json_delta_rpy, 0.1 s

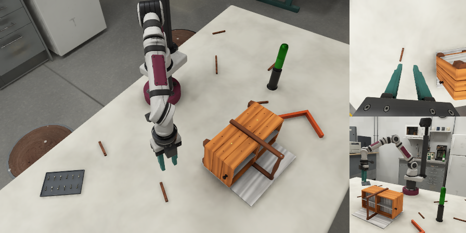R 326 -321 163, 1 -3 -100, 38 92 -3, 30. Camera 645 -603 921, -44 45 -78, 77 64 -6

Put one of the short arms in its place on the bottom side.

{"arm": {"position": {"x": -1.9, "y": -7.3, "z": -19.3}, "rotation": {"roll": 0.7, "pitch": 0.1, "yaw": -1.3}}}
